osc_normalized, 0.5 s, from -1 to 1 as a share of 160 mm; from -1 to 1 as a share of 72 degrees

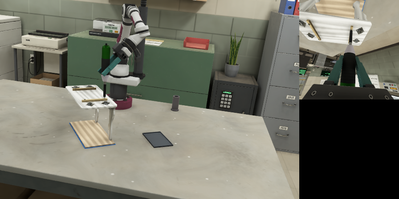R 484 56 321, 46 -55 -70, 77 64 1, 35. Camera 1778 473 669, -94 -15 -32, -19 98 9

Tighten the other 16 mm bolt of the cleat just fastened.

[-0.003, 0.002, -0.039, 0.000, 0.000, 0.000, 0.36]
